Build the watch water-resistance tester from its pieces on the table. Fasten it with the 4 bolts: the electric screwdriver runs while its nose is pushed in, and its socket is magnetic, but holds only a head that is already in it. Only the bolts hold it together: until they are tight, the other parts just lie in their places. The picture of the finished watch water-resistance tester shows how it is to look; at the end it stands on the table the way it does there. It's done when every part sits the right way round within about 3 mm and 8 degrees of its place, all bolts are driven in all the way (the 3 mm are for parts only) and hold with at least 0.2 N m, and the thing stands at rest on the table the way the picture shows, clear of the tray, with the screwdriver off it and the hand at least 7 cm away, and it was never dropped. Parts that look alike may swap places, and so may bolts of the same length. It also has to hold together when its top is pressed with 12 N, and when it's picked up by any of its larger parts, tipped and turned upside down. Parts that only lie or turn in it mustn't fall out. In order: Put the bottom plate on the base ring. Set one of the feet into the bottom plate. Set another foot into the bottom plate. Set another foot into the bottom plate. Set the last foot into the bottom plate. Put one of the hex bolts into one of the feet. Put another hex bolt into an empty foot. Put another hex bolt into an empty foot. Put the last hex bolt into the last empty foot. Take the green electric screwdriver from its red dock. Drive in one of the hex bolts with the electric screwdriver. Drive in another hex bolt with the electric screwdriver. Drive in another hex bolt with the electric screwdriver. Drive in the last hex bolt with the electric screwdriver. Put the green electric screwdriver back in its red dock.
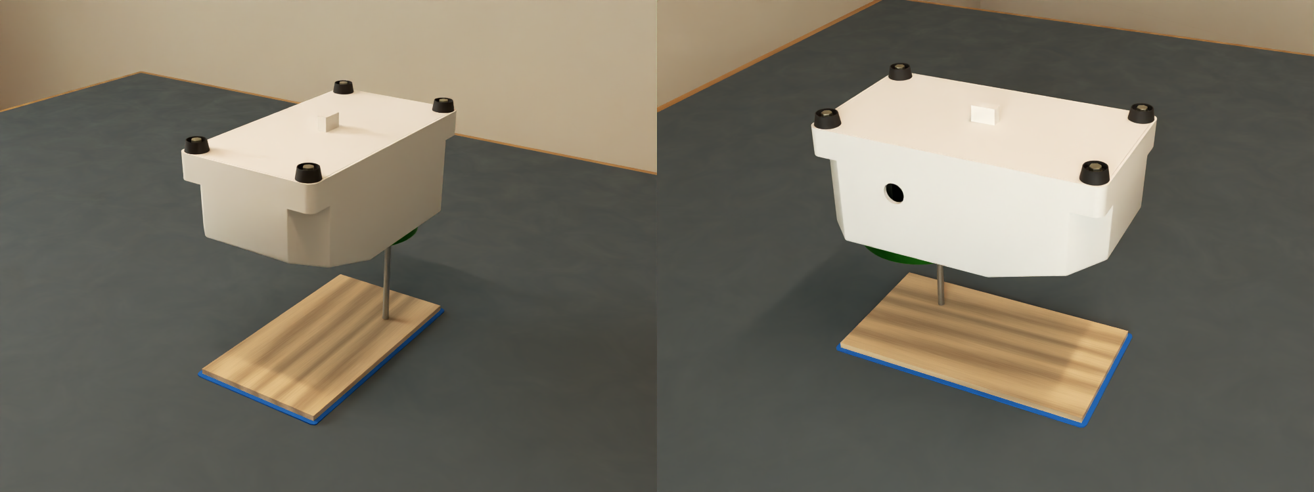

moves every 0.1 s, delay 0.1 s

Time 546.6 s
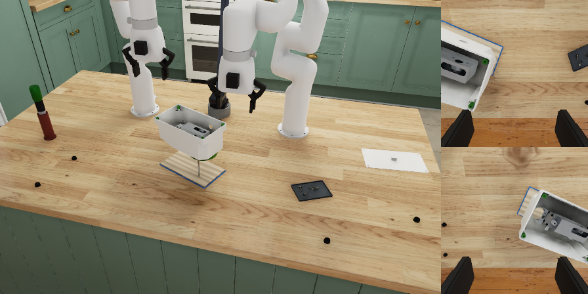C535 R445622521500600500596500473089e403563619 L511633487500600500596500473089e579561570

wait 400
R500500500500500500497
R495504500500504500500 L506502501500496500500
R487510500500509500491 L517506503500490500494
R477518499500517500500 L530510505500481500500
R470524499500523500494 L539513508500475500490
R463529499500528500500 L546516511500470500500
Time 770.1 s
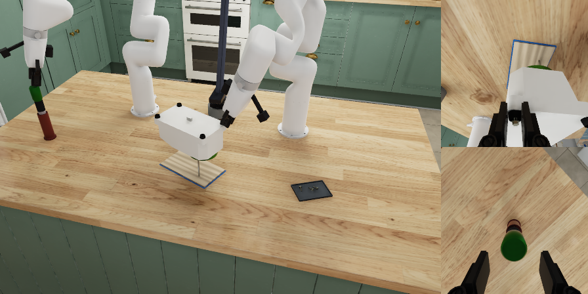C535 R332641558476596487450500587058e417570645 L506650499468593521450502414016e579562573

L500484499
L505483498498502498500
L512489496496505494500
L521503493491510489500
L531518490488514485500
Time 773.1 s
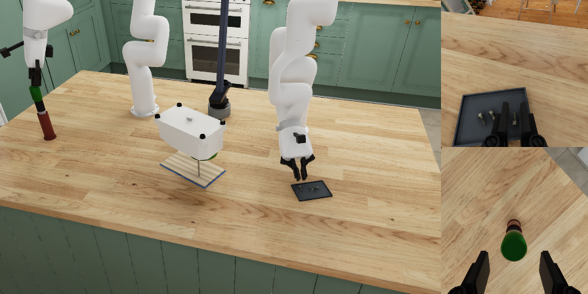C535 R332641558476596487450500587058e417570645 L565690478511555417401507491012e569562564

hold
hold
hold
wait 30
L500501500500501501500
L500503500500501502500
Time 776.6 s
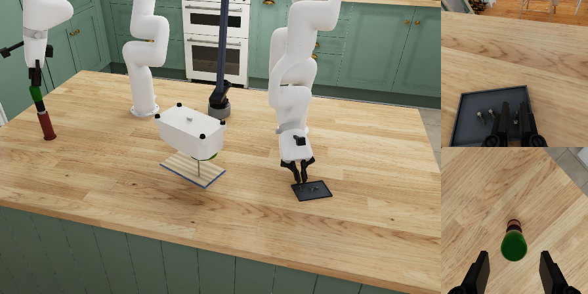C535 R332641558476596487450500587058e417570645 L566692478512554417401507490012e570562558

L501504501500501503500
L501505500500501503500
L502507500500501503500
L501506500499501502500
L500505500500501502500e507502489
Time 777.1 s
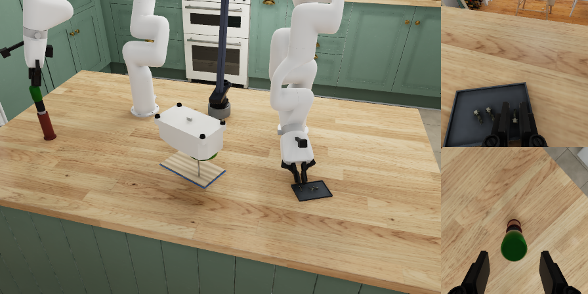C535 R332641558476596487450500587058e417570645 L566695478508554416400502492012e572562555

L499505500500501502500
L499504499
L500504500
L500504500
L500503500
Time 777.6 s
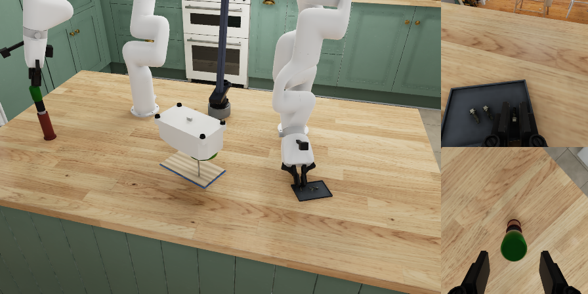C535 R332641558476596487450500587058e417570645 L566697478505554416400500494012e576563549

L500500500
hold
hold
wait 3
L501500500500500500494
L501500500500500500494
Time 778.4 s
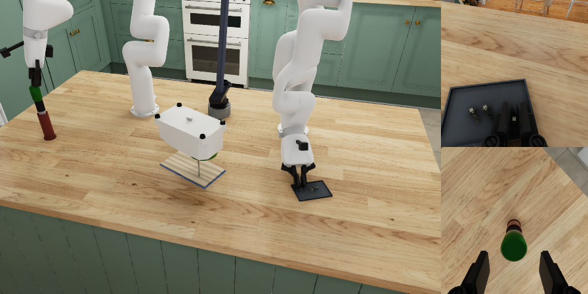C535 R332641558476596487450500587058e417570645 L566697478505554416400500494012e576563549

L501500500500500500489
L500500500
hold
hold
hold
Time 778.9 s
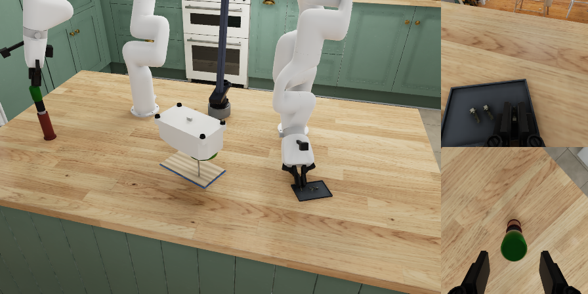C535 R332641558476596487450500587058e417570645 L566697478505554416400500494008e576563549

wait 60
L500499500
L500496500
L500496500
L500498500
hold
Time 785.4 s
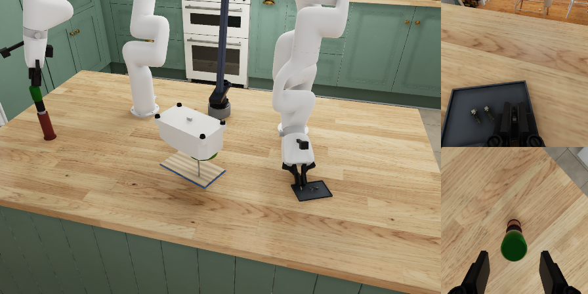C535 R332641558476596487450500587058e417570645 L566696478505554416400500494008e574563552

hold
hold
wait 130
L500497500501496500500
L501493500502490500500
L501488500502486500500
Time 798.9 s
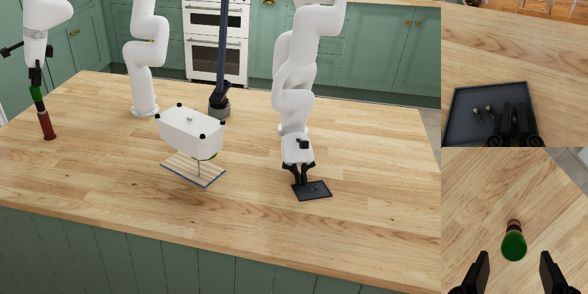C535 R332641558476596487450500587058e417570645 L566695478509555417401500490008e572563553

L502486500503483500500
L500485500504483501500e475501530
L498485500504483501500
L495485501504485501500
L491485500505489502500
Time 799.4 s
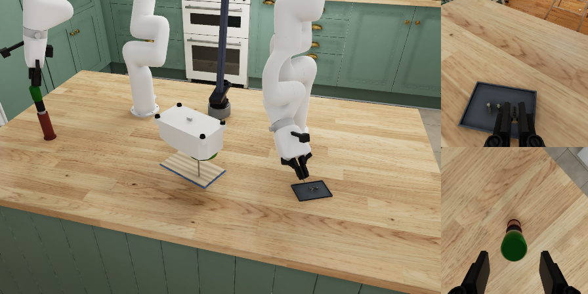C535 R332641558476596487450500587058e417570645 L566688478532559426408500460008e561563567

L489485500506492503500
L488484499505492504500
L484484499505495504500
L479483499507498504500
L474483500508501505500
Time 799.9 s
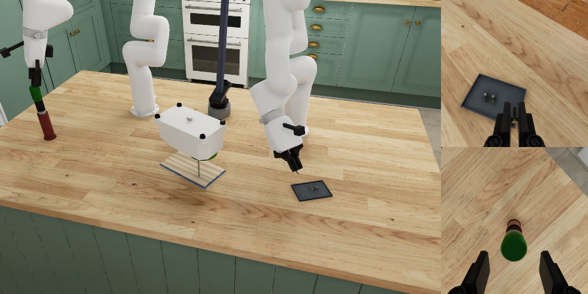C535 R332641558476596487450500587058e417570645 L559679478538568437415501448008e554566582

L471482500508503506500
L467482500509504506500
L463480500511504506500
L458477500512505506500
L455475500514505507500
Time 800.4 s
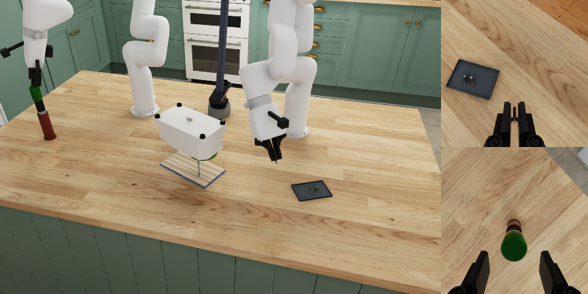C535 R332641558476596487450500587058e417570645 L541668478527582449411500454008e567565587

L453473500515505507500
L452473500515506507500
L452473500515506506500
L452473500515505506500
L452472500515505506500
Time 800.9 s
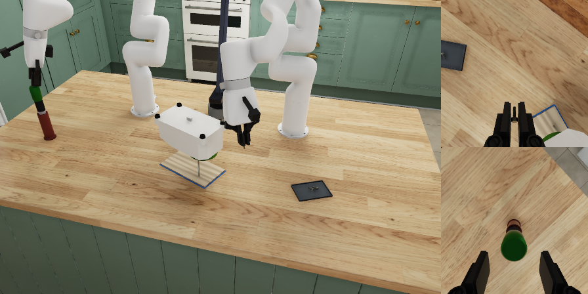C535 R332641558476596487450500587058e417570645 L515654479511595470407500464008e572562577

L452472500515506505500
L454473500515505504500
L455474500515505504500
L465484499512504503500
L479499499508502502500
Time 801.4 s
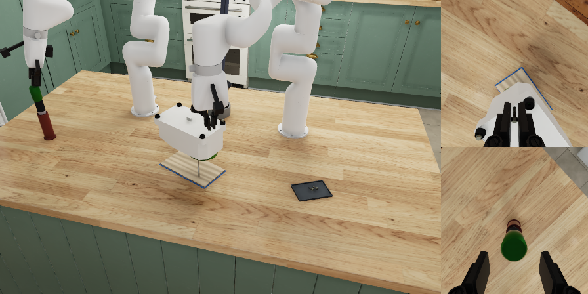C535 R332641558476596487450499587058e417570645 L490640480501600496404500473008e566562558

L490506499
L496503498
hold
hold
L501500500500500500500
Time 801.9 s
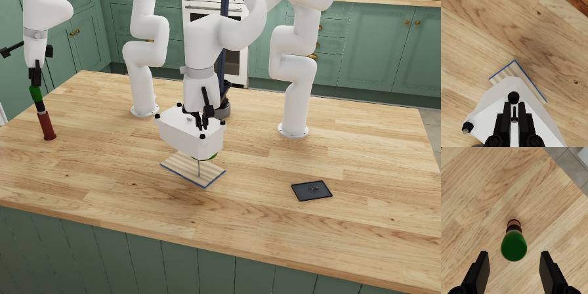C535 R332641558476596487450500587058e417570645 L486641480500600501403500474008e564564552

L501500500
hold
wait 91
L500502500
L500504500
L500505501
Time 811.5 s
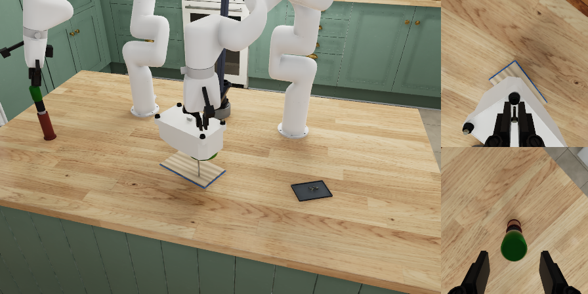C535 R332641558476596487450500587058e417570645 L487641480500600501403500474008e564564552

L500504500
L500504500
L500505500
L500505501
L500504500
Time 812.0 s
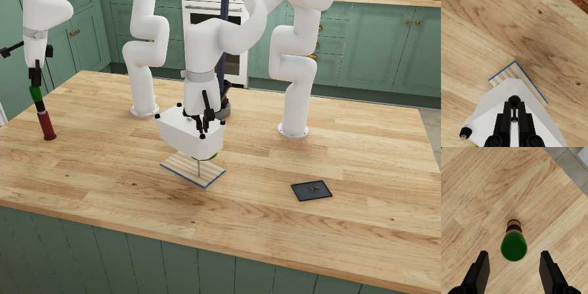C535 R332641558476596487450500587058e417570645 L487644480500600501403500474008e564564551

L501504500
L501503500
L500502500
hold
hold
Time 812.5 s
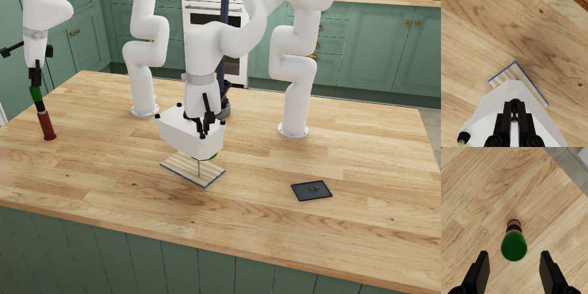C535 R332641558476596487450500587058e417570645 L487646480500600501403500474008e564564551

L500500500
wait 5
L500501500
L500502500
L500502501
L500502501
hold
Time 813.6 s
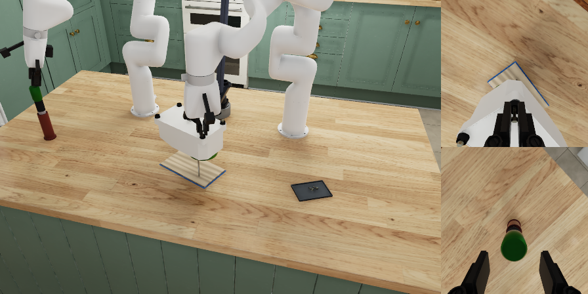C535 R332641558476596487450500587058e417570645 L487646480500600501403500474008e564564551

L500501501
L499501501
hold
L500502501
L500502501502500500500
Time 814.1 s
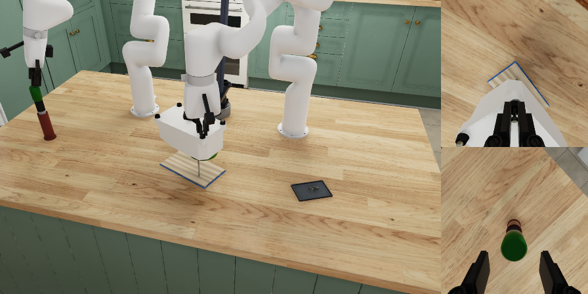C535 R332641558476596487450500587058e417570645 L487646480500600500403500474008e564564551

L500502500503500500500
L500501499504500501500
L501501499504500501500
L501501498505500501500
L501501498506500501500
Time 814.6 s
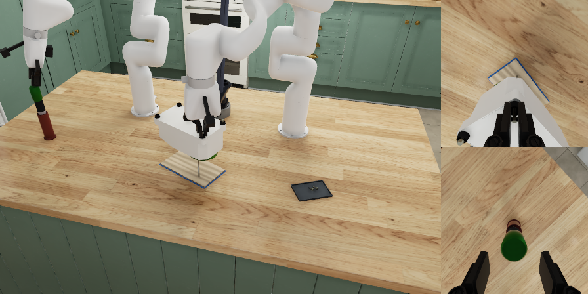C535 R332641558476596487450500587058e417570645 L487647480499600507403501475008e563564549

L501501498506500502500
L500501498506500502500
L500501498506500501500
L500501498506500501500
L500501498506500502500
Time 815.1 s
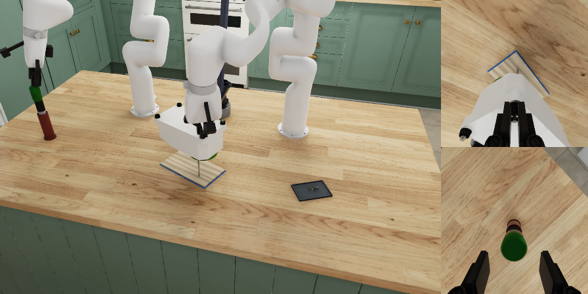C535 R332641558476596487450500587058e417570645 L487647479497598518403501475008e562566544

L501501498506500502500
L501501498506500501500
L500501498506500501500
L500502498506500501500
L501502498506500501500
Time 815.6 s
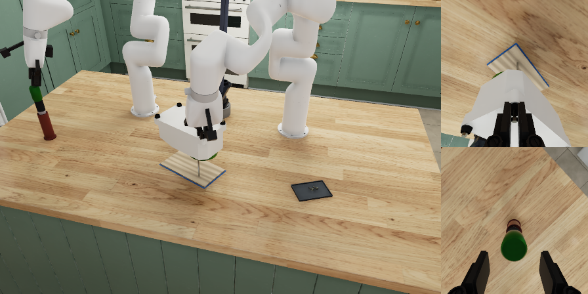C535 R332641558476596487450500587058e417570645 L487648478494595529403501475008e561568538

L501502499505500501500
L501502499504500501500
L501502499503500501500
L500501499502500500500
L500501500
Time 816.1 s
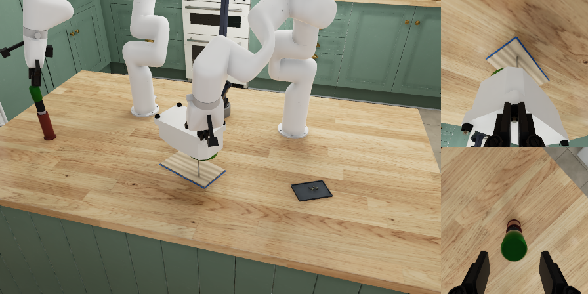C535 R332641558476596487450500587058e417570645 L487649478491592537403501475008e561570534

hold
hold
L500501499
hold
hold
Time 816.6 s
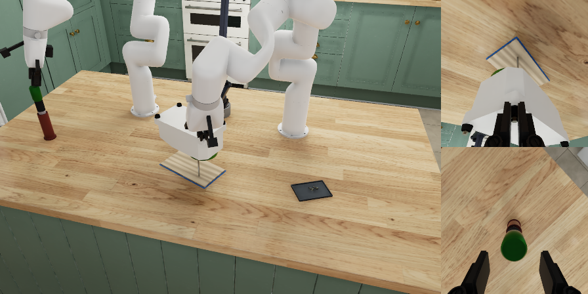C535 R332641558476596487450500587058e417570645 L487649478492592538403502475008e561571533

L501501499
L502501499
L502501500
hold
L501501500
hold
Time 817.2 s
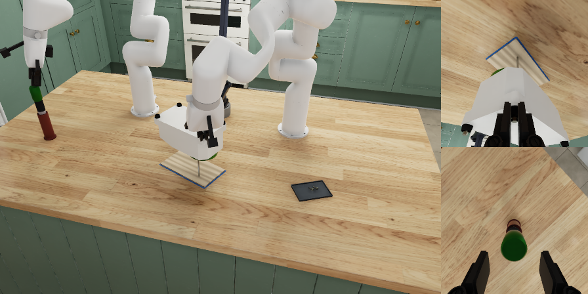C535 R332641558476596487450500587058e417570645 L487649478492592537403501475008e561570534

hold
hold
hold
hold
Le491499507
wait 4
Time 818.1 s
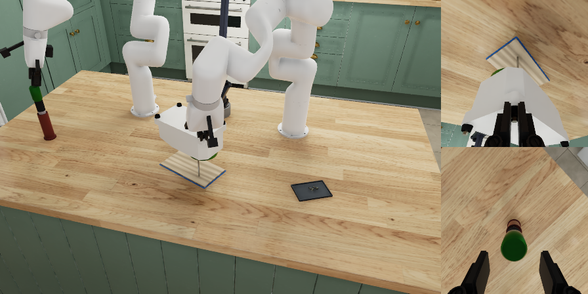C535 R332641558476596487450500587058e417570645 L487649478492592537403501475008e558570535

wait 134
L500501500500500500515
L500501500500500500508
hold
hold
hold
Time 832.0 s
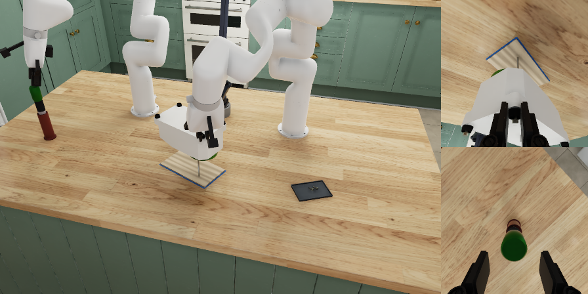C535 R332641558476596487450500587058e417570645 L487649478492592538403502475017e558570535

L499493500
L500486500
L503482500500503502500
L508483500500506504500
L517492499500512508500
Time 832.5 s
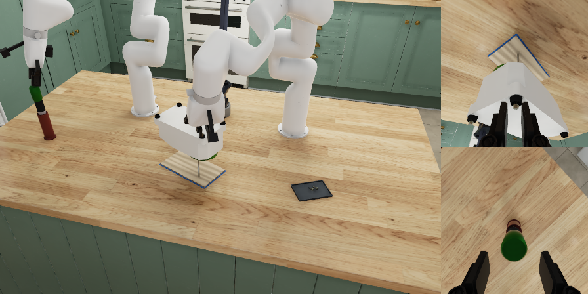C535 R332641558476596487450500587058e417570645 L488644478491592538402500478016e559570536

L525505499501518512500
L530515498501521514500
L531515499500523516500
L531514499499523516500
L533517499499522516500
